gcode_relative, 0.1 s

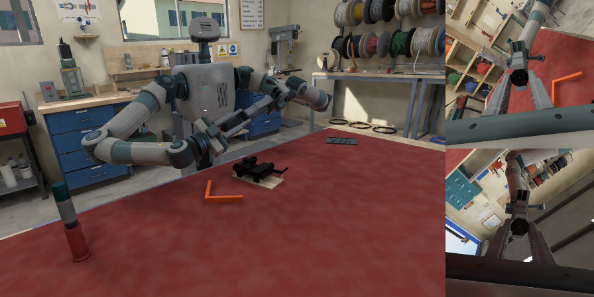R 560 -166 268, 0 96 26, -71 -19 68, 35. L 560 -151 272, 0 -96 -26, -71 19 -68, 35. Base. Camera 1245 -705 481, -79 51 -35, 57 82 -7

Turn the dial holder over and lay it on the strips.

T1 G91 G1 X0.2 Y-0.3 Z-0.2 A0.0 B0.0 C0.0 S50.0
T2 G91 G1 X0.0 Y0.0 Z0.0 A0.0 B0.0 C0.0 S24.8
